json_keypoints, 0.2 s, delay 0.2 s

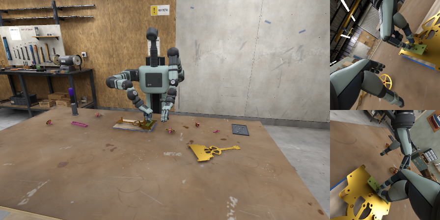R 558 -4 49, -1 1 -100, 25 97 1, 0, tips 13 32 104, 13 47 106, 5 38 54, -9 35 48. L 561 110 60, 25 1 -97, -91 35 -23, 81, tips 13 10 103, 18 -89 104, 3 -89 105, -11 -90 102. Base. Camera 1662 139 526, -94 -3 -34, -3 100 0
{"right": {"points": [558.7, -4.8, 168.5, 555.3, -13.3, 48.4, 560.4, 6.0, 48.6], "thumb": [13.0, 31.7, 104.4], "index": [13.3, 47.3, 106.3], "middle": [5.1, 37.6, 54.1], "ring": [-8.6, 35.3, 48.1]}, "left": {"points": [531.1, 109.7, 176.3, 515.6, 128.0, 48.4, 607.0, 93.0, 71.8], "thumb": [12.6, 10.3, 103.3], "index": [17.7, -89.0, 104.3], "middle": [3.4, -89.5, 105.3], "ring": [-10.6, -90.1, 102.1]}, "base": [0.0, 0.0, 0.000]}

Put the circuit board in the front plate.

{"right": {"points": [558.6, -5.1, 165.3, 555.2, -13.5, 45.3, 560.2, 5.8, 45.4], "thumb": [14.0, 40.4, 102.2], "index": [15.3, 38.3, 103.3], "middle": [5.1, 37.6, 54.0], "ring": [-8.6, 35.1, 48.3]}, "base": [-0.1, -0.1, 0.000]}
